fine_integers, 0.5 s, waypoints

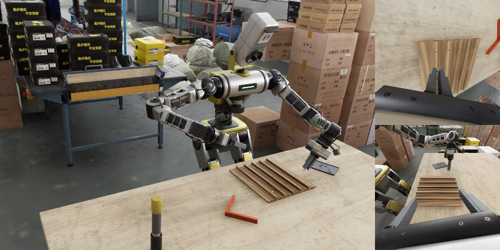R 390 -282 242, 2 89 -46, 98 8 20, 100. L 487 90 86, -9 -49 -87, -24 -83 50, 6. Base. Camera 1439 -1162 897, -78 48 -39, 50 86 5
39022,-28188,24180,-14153,-17398,-10786,9987,48730,9030,8573,25932,-3507,-336,599,0,0,0

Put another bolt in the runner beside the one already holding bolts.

39030,-28196,24182,-14153,-17394,-10790,9987,50352,-926,8012,22983,-11905,4393,0,1,0,0
